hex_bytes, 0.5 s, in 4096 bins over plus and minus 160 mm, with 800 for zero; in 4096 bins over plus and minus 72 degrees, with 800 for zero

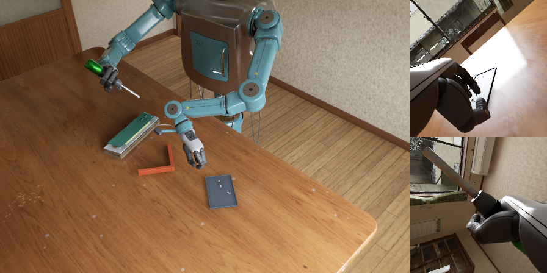R -355 733 1119, -20 19 -96, 59 -76 -27, 0, tips 35 64 103, 20 38 67, 6 37 67. L -40 997 1011, 14 94 -31, -60 33 73, 3, tips 17 -34 107, 18 -60 108, 7 -43 74. Base. Camera 1044, -1 64 77, 100 1 0

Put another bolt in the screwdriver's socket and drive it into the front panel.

8027FB802800800800FFF80080080080080080080080080065A5809627488154E5FA7800800800800800800800800800800800800
